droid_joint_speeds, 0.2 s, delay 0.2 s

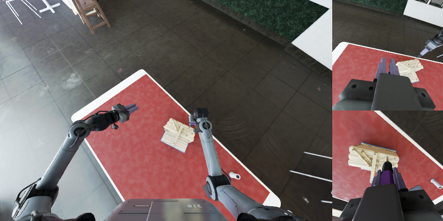R joints 0 0 -6 93 1 -95 8, 431 -205 306, -1 0 -100, -5 -100 0, 32. L joints -4 45 -9 118 -43 -16 46, 480 190 504, 60 -60 -53, -71 -71 0, 13. Torso joints 778. Base. Head 0 69. Camera 216 0 1125, 36 0 -93, 0 -100 0

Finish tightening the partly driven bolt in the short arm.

[0.00, 0.00, 0.00, -0.01, 0.00, 0.01, 0.00, 0.77, 0.00, 0.00, 0.00, 0.00, 0.00, 0.00, 0.00, 0.86, 0.000, 0.000, 0.000, 0.00, 0.00, 0.00]
